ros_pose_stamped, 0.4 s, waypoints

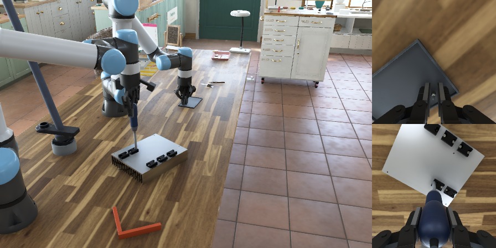R 335 -9 235, 0 -1 -100, 0 -100 1, 34. L 402 585 30, -2 3 -100, -71 -70 -1, 10. Camera 802 -1122 781, -20 87 -46, 97 22 0
right_pose: {position: {x: 0.3354, y: -0.0089, z: 0.2354}, orientation: {x: 1.000, y: 0.001, z: 0.001, w: 0.006}}
right_gripper: {position: 0.0338}
left_pose: {position: {x: 0.4024, y: 0.5851, z: 0.0303}, orientation: {x: -0.923, y: 0.385, z: 0.017, w: 0.011}}
left_gripper: {position: 0.0102}

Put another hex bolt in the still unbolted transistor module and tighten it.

right_pose: {position: {x: 0.3354, y: -0.0089, z: 0.2313}, orientation: {x: 1.000, y: 0.001, z: 0.000, w: 0.006}}
right_gripper: {position: 0.0243}
left_pose: {position: {x: 0.4025, y: 0.5851, z: 0.0301}, orientation: {x: -0.923, y: 0.385, z: 0.017, w: 0.011}}
left_gripper: {position: 0.0049}
